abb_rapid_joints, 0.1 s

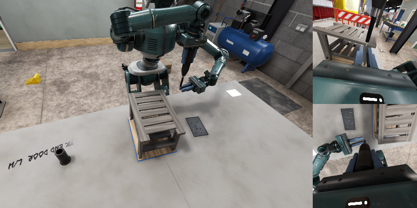R joints 116 13 -85 91 -64 100 -98, 384 9 407, 0 0 -100, 0 -100 0, 37. L joints 46 54 -68 112 -32 35 -89, 385 28 230, 0 -99 -11, -100 0 0, 12. Torso joints 405. Base. Camera 914 -435 735, -63 36 -69, 41 90 10
T_ROB_R: MoveAbsJ [116.3,12.8,-85.0,91.1,-63.7,99.8,-98.3], vmax, fine, tool0;
T_ROB_R: g_MoveTo 36.8;
T_ROB_L: MoveAbsJ [45.8,53.8,-67.9,112.0,-32.4,35.4,-89.5], vmax, fine, tool0;
T_ROB_L: g_MoveTo 12.1;
Set_torso [404.6];
Set_base [0.0,0.0,0.0];

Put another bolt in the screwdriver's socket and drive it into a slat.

T_ROB_R: MoveAbsJ [116.8,13.3,-84.6,89.8,-63.5,101.0,-99.7], vmax, fine, tool0;
T_ROB_R: g_MoveTo 0.5;
T_ROB_L: MoveAbsJ [47.3,57.4,-69.0,111.0,-31.2,38.3,-84.3], vmax, fine, tool0;
T_ROB_L: g_MoveTo 12.0;
Set_base [0.0,-0.1,0.0];
